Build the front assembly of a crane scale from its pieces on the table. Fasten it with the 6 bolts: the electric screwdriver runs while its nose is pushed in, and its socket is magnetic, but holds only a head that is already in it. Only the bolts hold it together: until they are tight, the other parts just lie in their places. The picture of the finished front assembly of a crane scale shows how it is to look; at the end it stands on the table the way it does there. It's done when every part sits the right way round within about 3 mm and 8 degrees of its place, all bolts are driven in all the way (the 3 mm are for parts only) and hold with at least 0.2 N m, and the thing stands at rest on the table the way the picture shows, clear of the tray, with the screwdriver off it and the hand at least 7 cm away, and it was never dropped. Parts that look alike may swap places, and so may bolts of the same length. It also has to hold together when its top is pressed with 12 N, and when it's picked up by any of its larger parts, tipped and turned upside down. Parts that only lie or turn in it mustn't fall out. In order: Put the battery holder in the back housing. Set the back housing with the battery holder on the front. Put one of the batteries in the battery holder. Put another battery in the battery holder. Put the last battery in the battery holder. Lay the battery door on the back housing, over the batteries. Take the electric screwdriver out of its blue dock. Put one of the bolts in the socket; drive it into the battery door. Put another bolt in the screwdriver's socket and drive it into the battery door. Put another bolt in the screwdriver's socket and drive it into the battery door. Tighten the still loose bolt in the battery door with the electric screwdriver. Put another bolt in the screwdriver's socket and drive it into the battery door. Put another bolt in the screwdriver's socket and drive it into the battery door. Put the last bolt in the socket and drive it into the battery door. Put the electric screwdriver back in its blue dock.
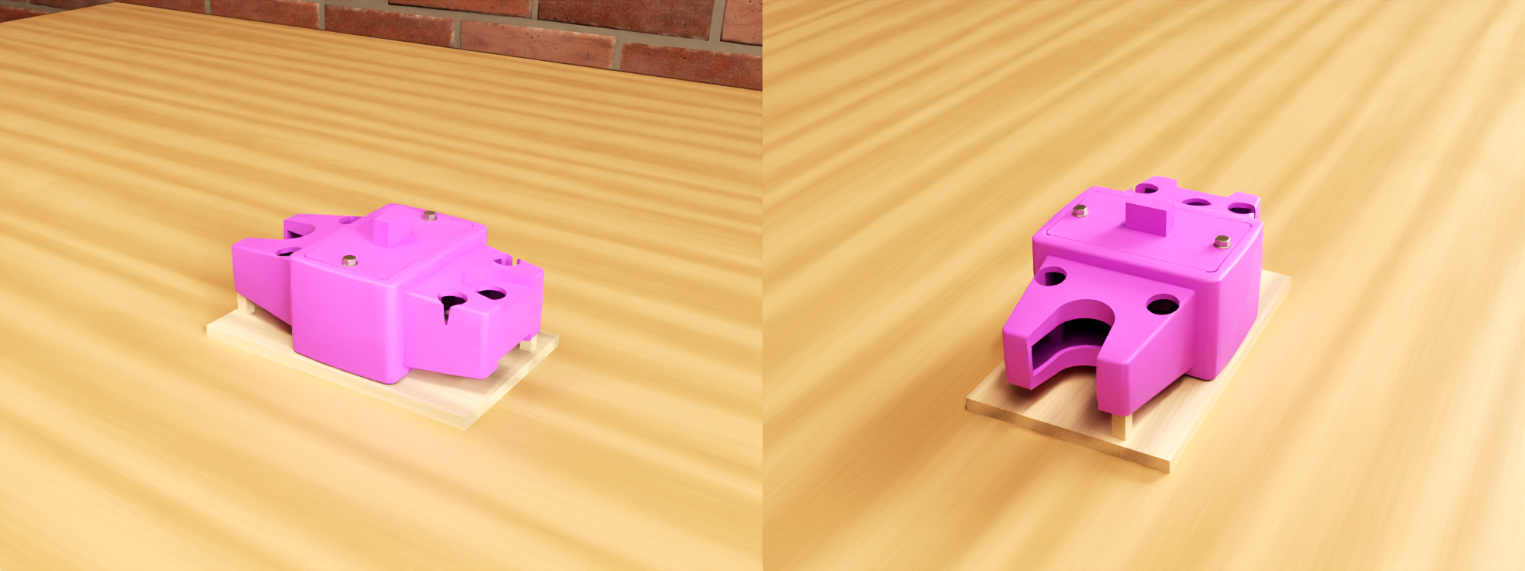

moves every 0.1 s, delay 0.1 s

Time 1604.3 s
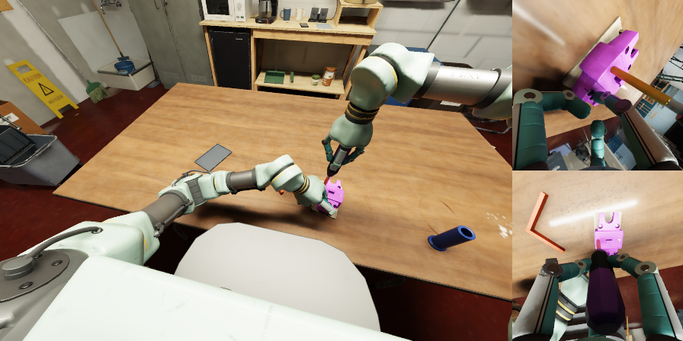C551 R556592335502600500554499416023t500483645i522512646m485507645e610530291 L555626323569572508538455581009t500500647i516490609m484490609e449608322

hold
hold
hold
hold
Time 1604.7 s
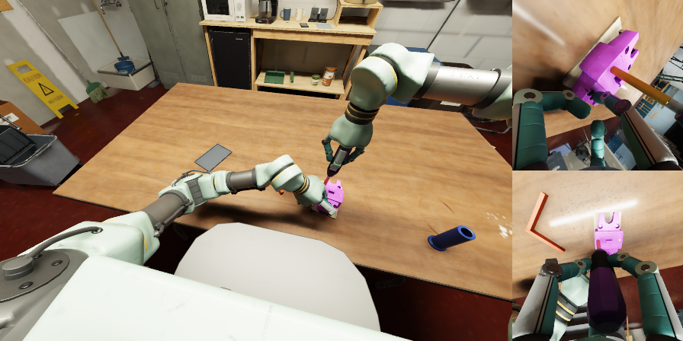C551 R556592335502600500554499416025t500482645i524511646m485508645e610530291 L555626323569572508538455581009t500500647i516490609m484490609e449608322

hold
hold
hold
hold
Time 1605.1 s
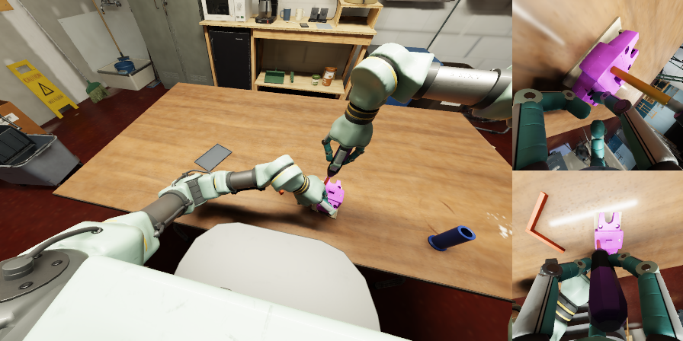C551 R556592335502600500554499416023t500483645i523511646m485508645e610530291 L555626322569572508538455581009t500500647i516490609m484490609e449608322

hold
hold
Rm506499498
hold
Ri490495497 Lt500498498
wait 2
Ri491494496
hold
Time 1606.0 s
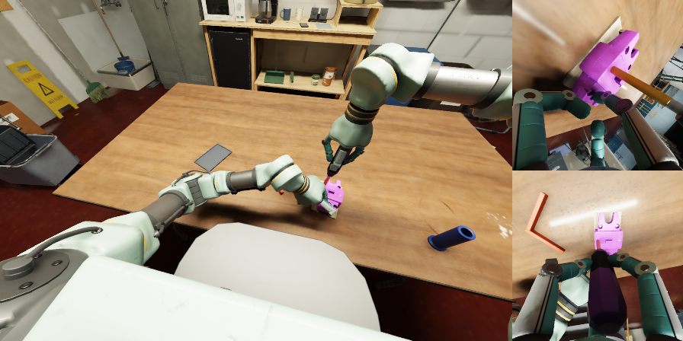C551 R558590334502600500555499417023t500483645i522511646m485507644e613528292 L557625322568572509536456582009t500500646i516490609m484490609e451606319

Lt500497499
hold
Rm507499497
Lt500497499
hold
Rm506499498
Lt500497499
hold
hold
Lt500497499
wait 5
Ri491494497
hold
hold
hold
Rt500504499i492494497m505500498 L499503499
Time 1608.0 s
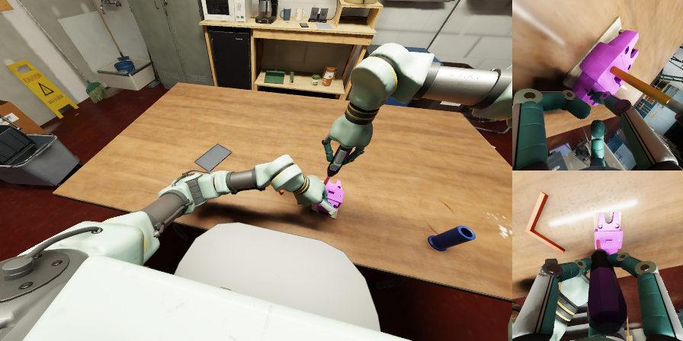C551 R556592335502600500554499416023t500483645i522511646m485507645e610530291 L555626323569572508538455581009t500500647i516490609m484490609e449608322

Rt500502500i494495498m503502500 L499495499
Rt500501500i496496498m502502500 L500487499
Ri496497499m501502500 L500486499t500498499
Rt499500500i495500499m499500500 Lt500502500
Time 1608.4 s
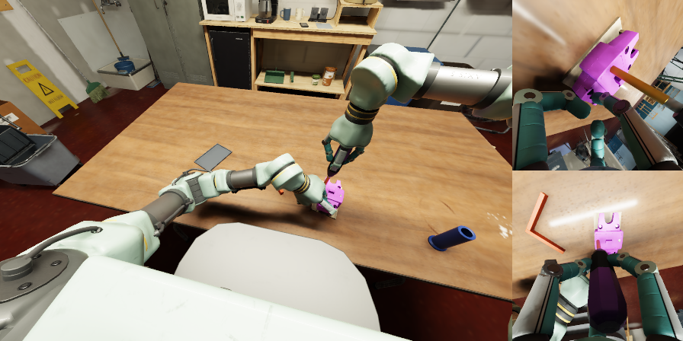C551 R556592335502600500554499416024t500483646i524509646m485509645e610530291 L555625322568573508538457582011t500498646i516490609m484490609e450607322

Ri494504500m499498500 L499497498t500502501
Rt500499500i495504500 Lt500502501
hold
Ri497501500m501499500
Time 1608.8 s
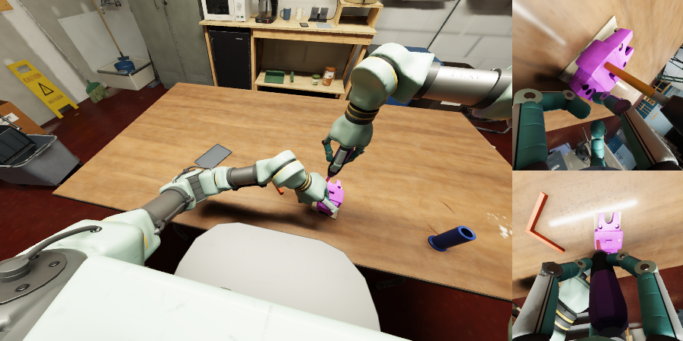C551 R558590334502600500556499417027t500482646i523510646m481511646e613528291 L557621321568573509536457582009t500499647i516490609m484490609e453604321

hold
R499500499
hold
hold
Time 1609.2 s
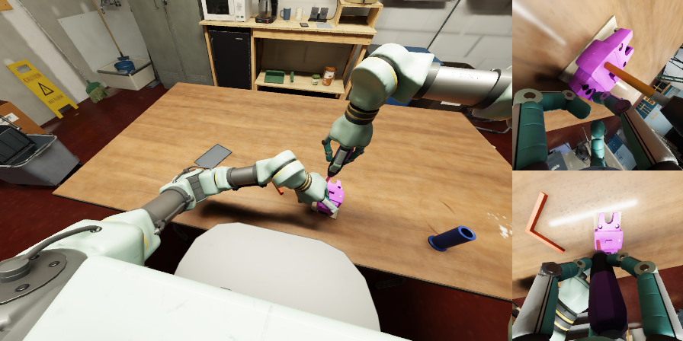C551 R558590334502600500555499417027t500482646i522511647m481510646e613528291 L557621321567573509536457582009t500500647i516490609m484490609e453604320

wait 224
Rt500498501i498501500m501501500
Rt500495501i500502500m498502500
Rt500492501i501502500m496503500
Ri501502500
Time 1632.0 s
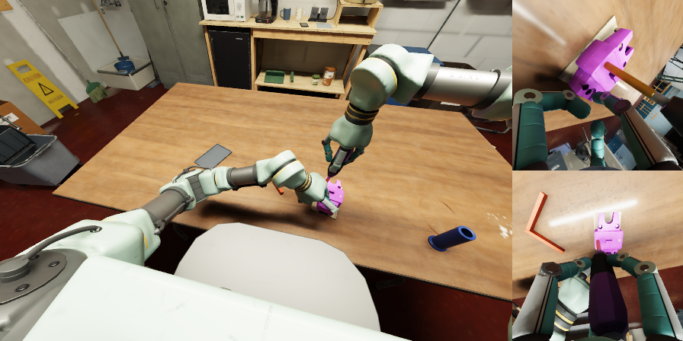C551 R558591334502600500555499417029t500480646i522511647m480511647e613528291 L557621321568573509536457582009t500500647i516490609m484490609e453604320

Rm497502500
Rm499501500
hold
hold
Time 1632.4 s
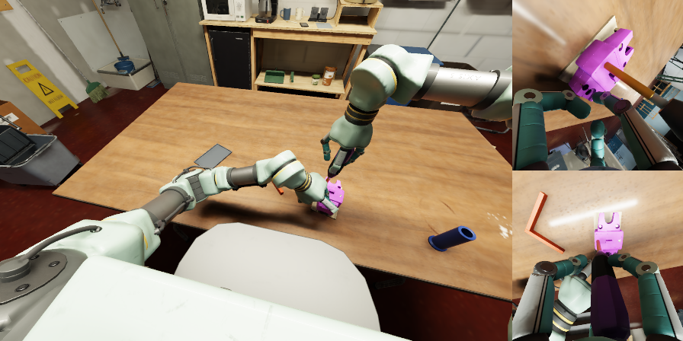C551 R558591334502600500555499417038t500473647i523513647m476513647e613528291 L557621321567573509536457582009t500500647i516490609m484490609e452604320

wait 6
Rt500499500i501501500
hold
R499499498
R499501498
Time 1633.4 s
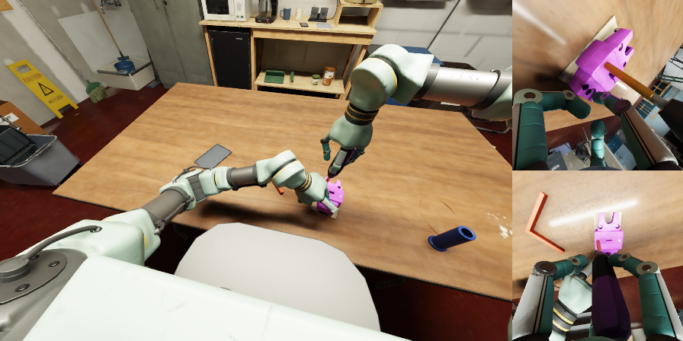C551 R558591334502600500555499417039t500473647i524514647m476513647e613528291 L557621321567573509536457582009t500500647i516490609m484490609e452604320

R499503497
R499506498
R499506498
R499504499
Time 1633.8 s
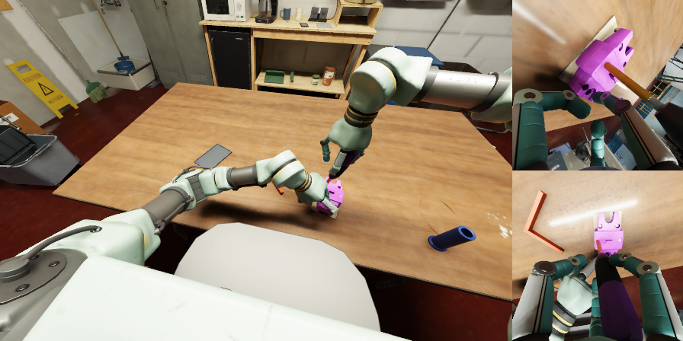C551 R558592334502600500556499417039t500472647i524514647m476513647e613529291 L557621321567573509536457582009t500500647i516490609m484490609e452604320

hold
R499500499
Rt500503500i497498500m502499500
Rt500506500i495497500m504498500
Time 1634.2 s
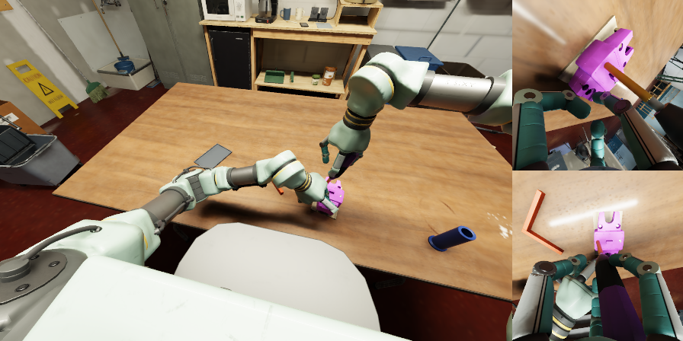C551 R558594333502600500556499417039t500473647i524514647m476513647e613530292 L557621321567573509536457582009t500500647i516490609m484490609e452604320

Rm504498500
Rt500506500i500500499m500501500
Rt500506500m500501500
Rt500506499i500501499
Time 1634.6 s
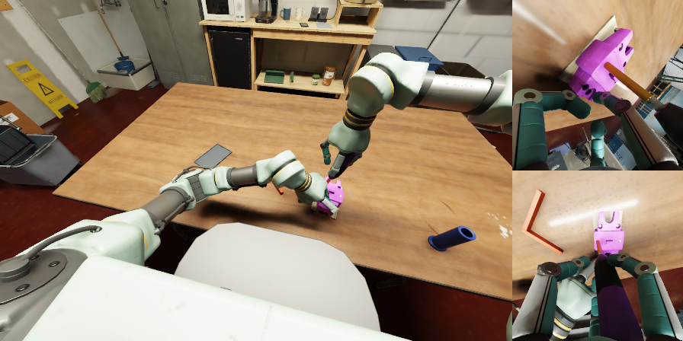C551 R558594333502600500555499417033t500479647i523513647m477512647e613530292 L557621321568573509536457582009t500500647i516490609m484490609e452604320

Rt500506500
Rt500505500
Rt500504500
Rt500505500
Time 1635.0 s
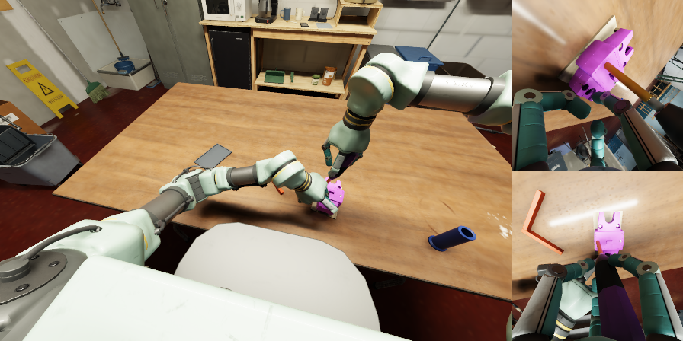C551 R558594333502600500555499417029t500486647i524513647m477513647e613530292 L557621321567573509536457582009t500500647i516490609m484490609e452604320

Rt500505500
Rt500505500
Rt500505500
Rt500501499i498499499m504498499
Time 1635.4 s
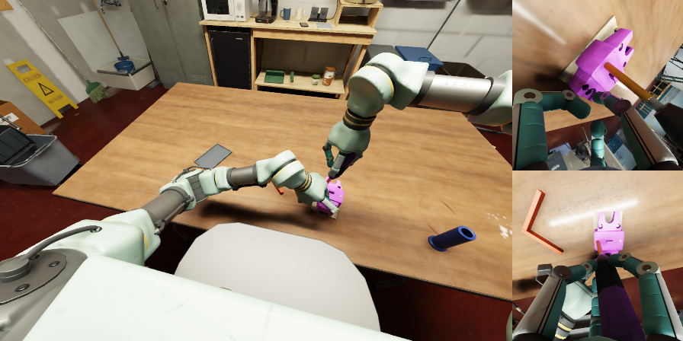C551 R558594333502600500556499417025t500492647i523514647m477513647e613530292 L557621321567573509536457582009t500500647i516490609m484490609e452604320

Rt500501499i497498499
Rt500502499i495497499m506497499
Rm505498499
Ri496498499
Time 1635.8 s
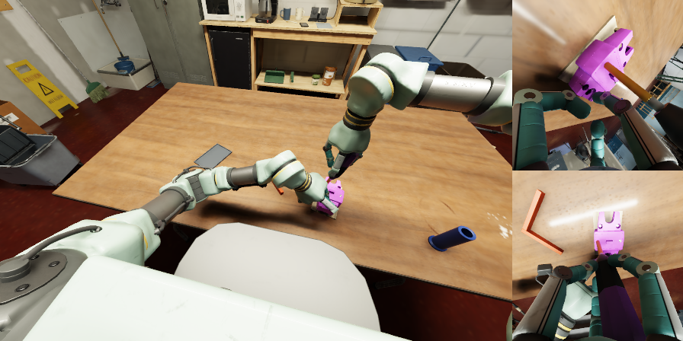C551 R558594333502600500555499417023t500492647i523513647m478512647e613530292 L557621321567573509536457582009t500500647i516490609m484490609e452604320

hold
hold
Rm504498498
hold
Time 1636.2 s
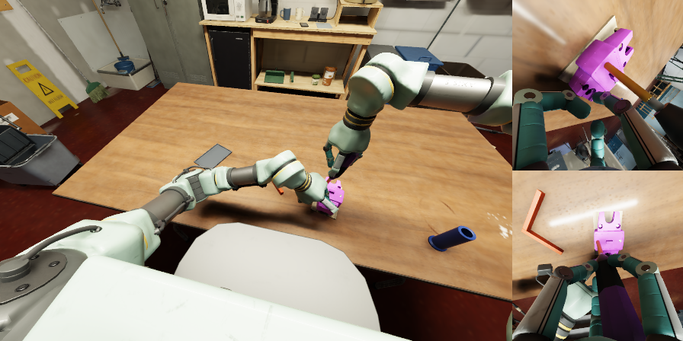C551 R558594333502600500555499417023t500493647i523513647m478512647e613530292 L557621321567573509536457582009t500500647i516490609m484490609e452604320

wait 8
Rm504498499
hold
hold
hold
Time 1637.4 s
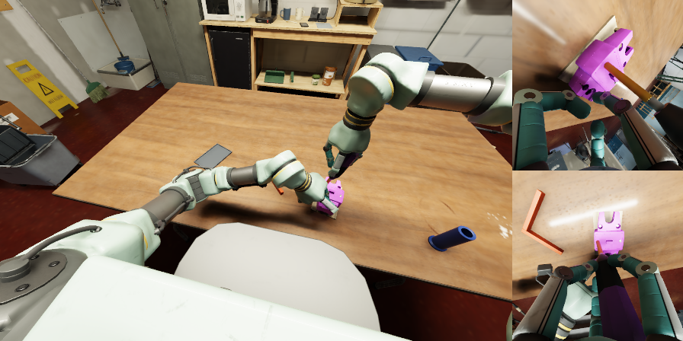C551 R558594333502600500555499417023t500493647i523513647m478512647e613530292 L557621321567573509536457582009t500500647i516490609m484490609e452604320

hold
hold
Ri496499499
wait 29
Rm504499499
hold
hold
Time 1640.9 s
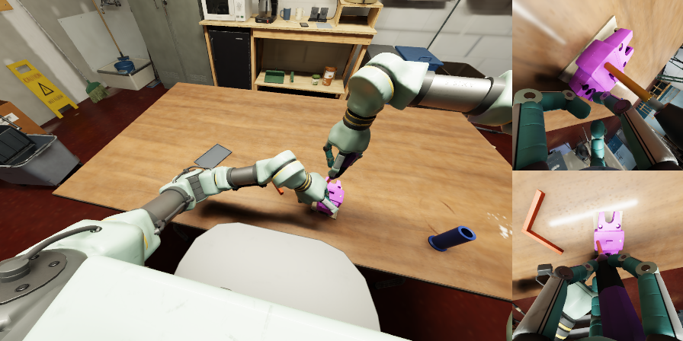C551 R558594333502600500556499417023t500493647i523513647m478512647e613530292 L557621321567573509536457582009t500500647i516490609m484490609e452604320

hold
Rm504498499
hold
hold
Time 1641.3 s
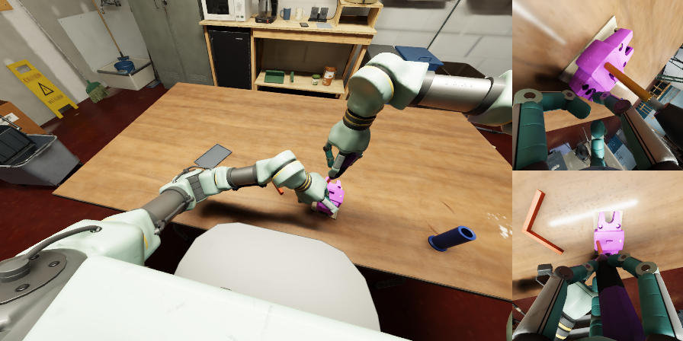C551 R558594333502600500555499417023t500493647i523513647m478513647e613530292 L557621321567573509536457582009t500500647i516490609m484490609e452604320

hold
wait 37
R498499501
R498499502
R498499503
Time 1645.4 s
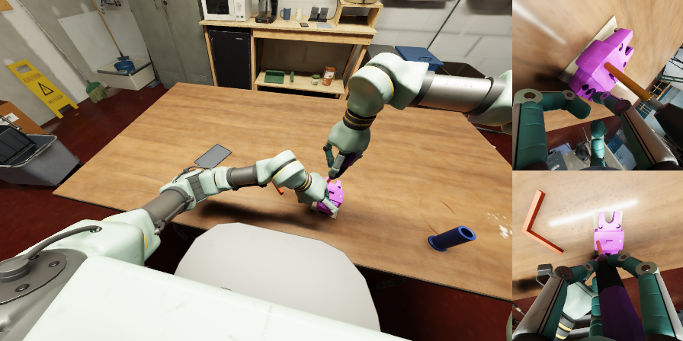C551 R558594334502600500555499417023t500493647i523513647m478513647e613530292 L557621321567573509536457582009t500500647i516490609m484490609e452604320

R497499504
R496499505
R496498506
R497498506
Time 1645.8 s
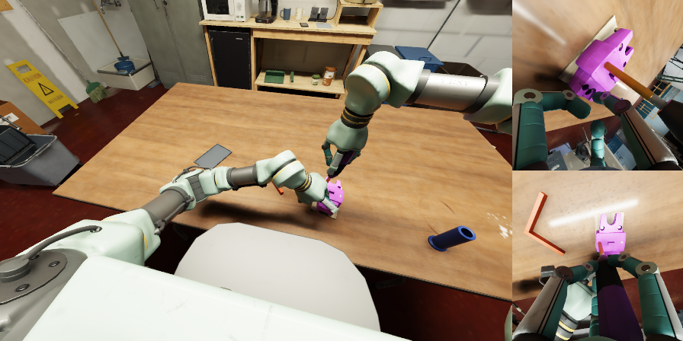C551 R557594335502600500556499417023t500493647i523513647m478513647e612530293 L557621321567573509536457582009t500500647i516490609m484490609e452604320

R498498505
R497498504m504499499
R497498504
R497498503
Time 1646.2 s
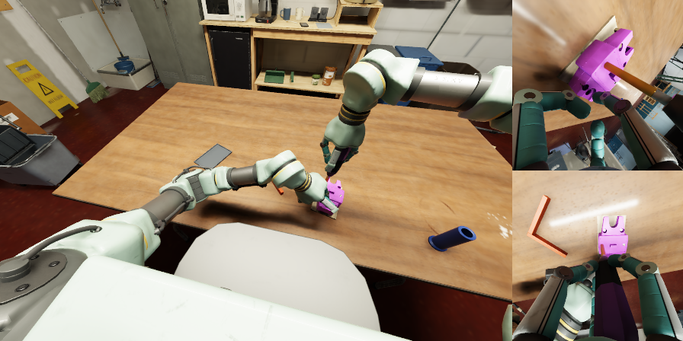C551 R556593338502600500555499417023t500493647i523513647m478512647e610530294 L557621321567573509536457582009t500500647i516490609m484490609e452604320

Ri496498498
R499498500
hold
hold
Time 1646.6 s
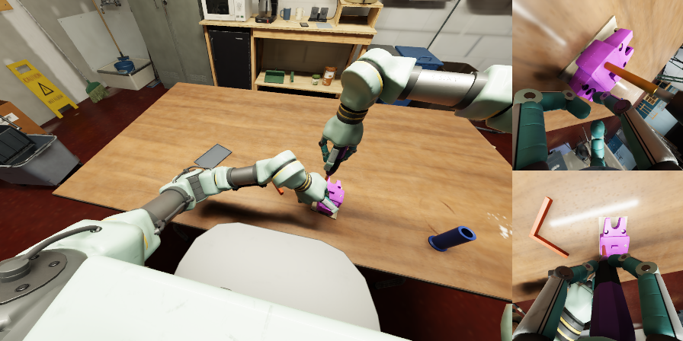C551 R554595339502600500554499416023t500493647i523513647m478513647e607532294 L555623322568573508538457582009t500500647i516490609m484490609e450605323

hold
hold
hold
hold
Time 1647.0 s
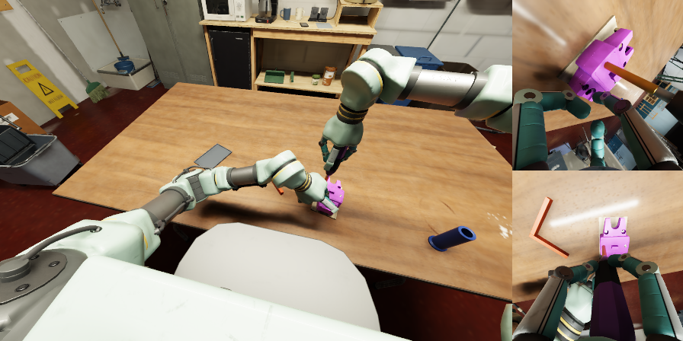C551 R556593339502600500556499417023t500493647i523513647m478513647e609530295 L557621321568573509536457582009t500500647i516490609m484490609e452604320

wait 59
Ri496499499
hold
hold
hold
hold
hold
hold
hold
hold
hold
hold
Rt500501499i497499499m503499499
Rt500501500i499500500m501500500
Rt500498500i501501500m499501500
Rt500497500i503502500m497502500
Rt500496500i504502500m496502500
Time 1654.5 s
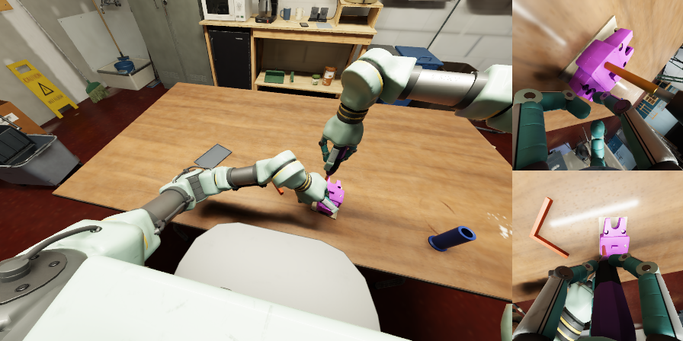C551 R556593339502600500555499417025t500492647i524514647m477513648e609530294 L557621321568573509536457582009t500500647i516490609m484490609e452604320

Rt500490500i506503500m494503500
Rt500486500i503501500m498501500
Ri499500499m501499499
Ri496498499m505497499
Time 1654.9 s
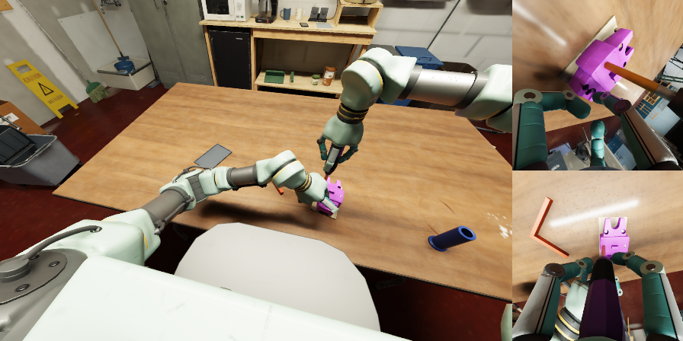C551 R556593339502600500555499417041t500478647i528516647m473515647e609530295 L557621321568573509536457582009t500500647i516490609m484490609e452604320

Ri494497500m506497500
Ri494496500m505498500
hold
hold
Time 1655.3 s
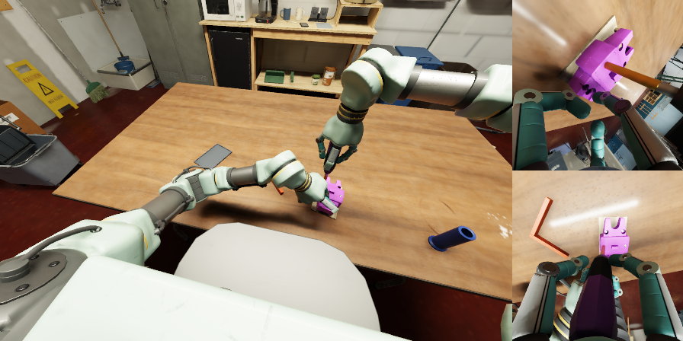C551 R556593339502600500555499417035t500476647i523513647m478513647e609530295 L557621321568573509536457582009t500500647i516490609m484490609e452604320

Ri497499499m502499499
Ri497499500
Ri496498500m503499499
hold
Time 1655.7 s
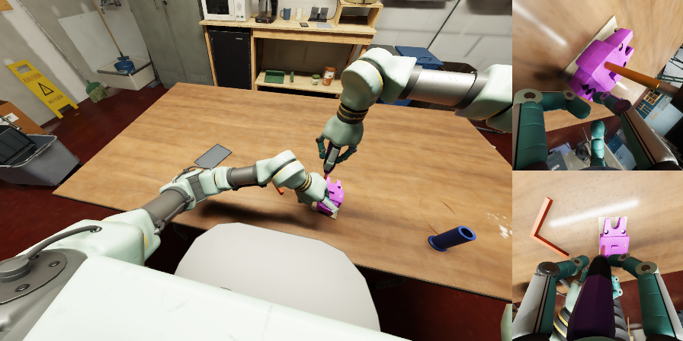C551 R556593339502600500555499417034t500476647i523513647m477512647e609530295 L557621321568573509536457582009t500500647i516490609m484490609e452604320

Ri496498499
Rm504499499
Rt500496500i499501499m501501499
R500499498i500501499m501502499
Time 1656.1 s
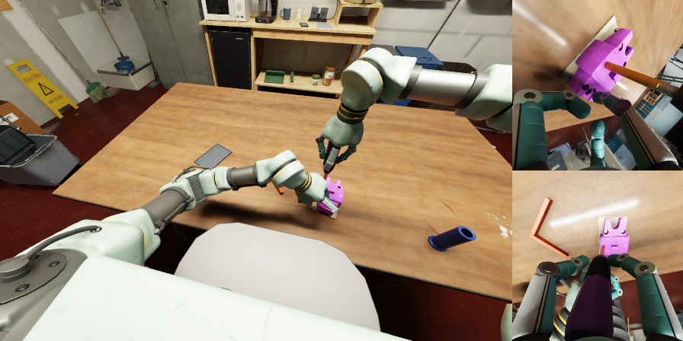C551 R556593339502600500555499417034t500476647i522512647m477512647e609530295 L557621321567573509536457582009t500500647i516490609m484490609e452604320

R501498496i500502499
R504498492i500501499m501502499
R505498489i500501499m500501499
R505498488
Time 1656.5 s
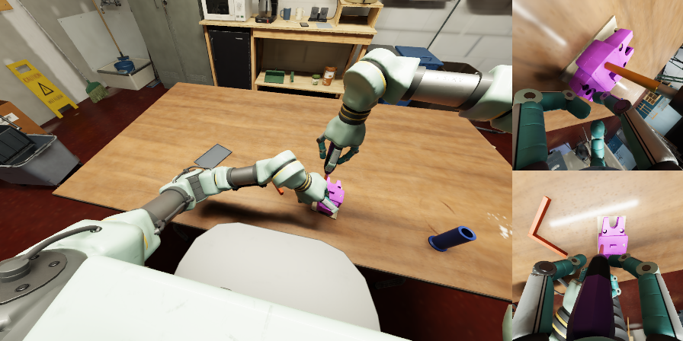C551 R555595337502600500554499416037t500472647i522513646m478514646e608532292 L555623322568573507538457582009t500500647i516490609m484490609e450605323

R504498490i501501500m498500500
Rm499500501
Ri501500501m499500501
hold
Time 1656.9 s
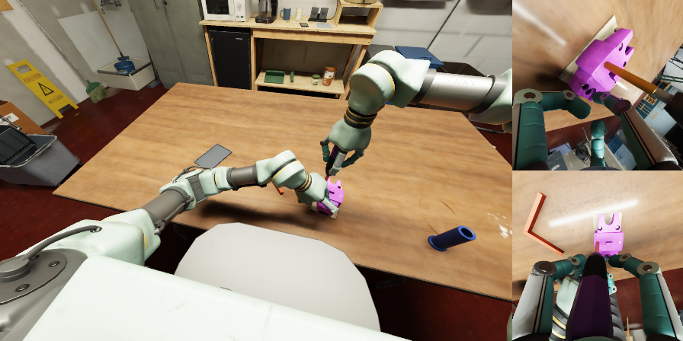C551 R558593334502600500555499417039t500472647i523514646m476514646e613530292 L557621321567573509536457582009t500500647i516490609m484490609e452604320

Rt500504499i498498500m503498500
Rt500505499i496497499m504497499
Rt500508498i492495497m508495497
Rt500509497i489494496m511493496
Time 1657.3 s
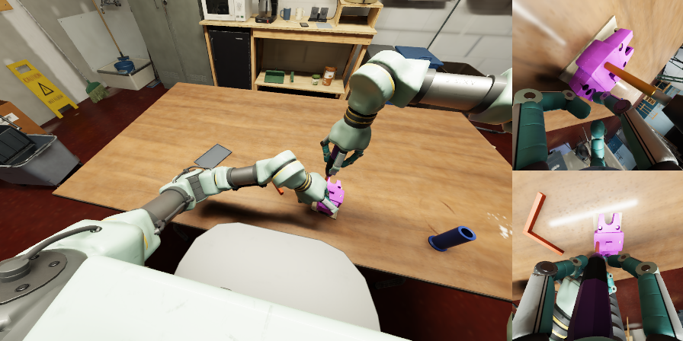C551 R556595335502600500554499416034t500475646i521512646m478513646e610532291 L555623322568573508538457582009t500500647i516490609m484490609e450605323

Rm509494496
Rt500508497m509493496
Rt500507498i495497498m507494497
Rt500506498i496498498m506495497
Rt500505498i497498499m505495498
Rt500504498i498499499m504496498
Rt500503499i499499500m503496499
hold
Rt500504499
hold
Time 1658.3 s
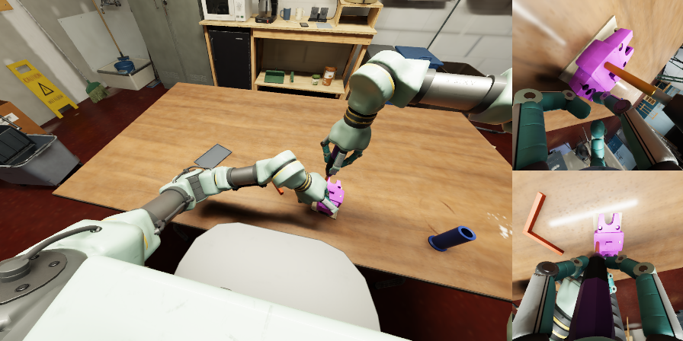C551 R558593334502600500555499417030t500477646i518511645m480512646e613530292 L557621321567573509536457582009t500500647i516490609m484490609e452604320

Rt500503499m502496499
Ri500500499m501497499
Rt500502499i501500500
Rm501498499
Rt500503499i500499500m502497499
Rt500505498i497498499m504496498
Rt500506498i495498498m506495497
hold
Ri497498499m505495498
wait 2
Rt500504498i498498499m504496498
Rt500504499
Rm503496499
Rm504496498
Rm503496499
Rt500503499i499499500
Ri501500500m502497499
Rt500502499m501498499
Ri501500500
hold
Rt500503499i499499500m503497499
Rt500505498i496498498m505495498
Rt500506498i495497498m506495498
hold
Ri497498499
Rt500505498m504496498
Rt500504499i498499500
Ri499499500m503497499
Rt500503499m502497499
Ri500499500
Rt500502499i501500500m501498499
